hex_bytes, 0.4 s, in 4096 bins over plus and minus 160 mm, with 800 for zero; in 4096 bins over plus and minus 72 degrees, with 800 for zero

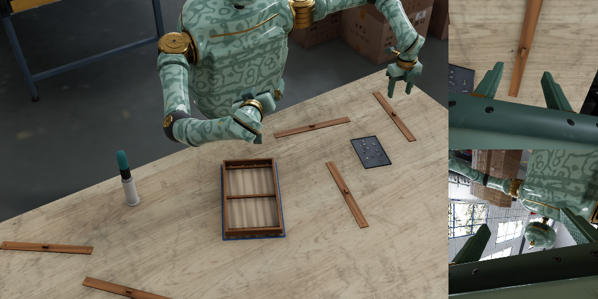R 55 954 1226, 25 20 95, -89 44 14, 110. L 567 1260 1571, -1 100 -1, 97 2 26, 60. Base. Camera 1374, -4 69 72, 100 5 0

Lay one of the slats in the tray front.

C35A17833717AB48840008658CA8A980780080E749800800800
